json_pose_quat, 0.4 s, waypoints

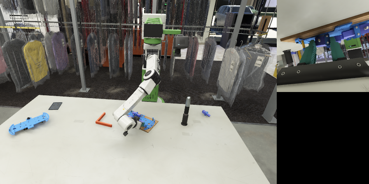R 758 -54 38, -77 34 -54, -47 -87 11, 38. Base. Camera 1752 6 810, -88 -7 -46, -9 100 2
{"arm": {"position": [0.758, -0.054, 0.038], "rotation": [0.069, -0.845, 0.240, 0.473], "gripper": 0.038}, "base": [0.000, 0.000, 0.000]}

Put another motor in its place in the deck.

{"arm": {"position": [0.759, -0.052, 0.038], "rotation": [0.062, -0.860, 0.241, 0.445], "gripper": 0.025}}
